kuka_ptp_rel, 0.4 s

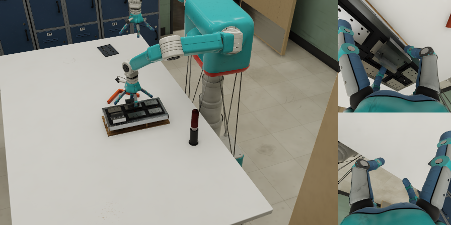R joints 93 78 -84 123 -78 80 -27, 381 -281 253, 0 0 -100, -1 -100 0, 60, tips 0 -36 123, 96 0 108, 0 37 123, -96 0 109. L joints 97 35 -115 84 -72 52 -28, 497 149 85, 0 0 -100, 5 -100 0, 58, tips 0 35 123, 94 0 110, 0 -35 123, -95 0 109. Torso joints 450. Base. Camera 759 1718 1233, -22 -76 -61, -96 27 1

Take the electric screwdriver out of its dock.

R: GRIP(59.4)
L: PTP_REL {A1 0.21, A2 0.20, A3 0.06, A4 0.24, A5 0.07, A6 0.13, A7 0.02}
L: GRIP(57.4)
L: SET_ring({ring_x -1.1, ring_y 0.0, ring_z -0.7})
